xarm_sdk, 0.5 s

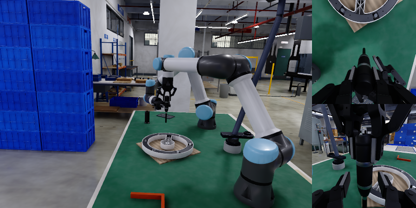R 409 -267 202, -50 87 0, 87 50 0, 53. L 401 -250 260, 0 -1 -100, 100 0 0, 29. Camera 462 1150 542, 1 -97 -23, -100 -2 3
right.set_servo_cartesian([409.3, -267.4, 202.0, -128.4, -89.8, 68.4])
right.set_gripper_position(525)
left.set_servo_cartesian([400.8, -249.6, 259.8, -179.9, 0.3, 90.2])
left.set_gripper_position(291)

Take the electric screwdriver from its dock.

right.set_servo_cartesian([419.7, -357.6, 189.7, -151.5, -73.8, 82.9])
left.set_servo_cartesian([396.2, -201.4, 277.0, -179.9, 0.3, 90.2])
left.set_gripper_position(1)
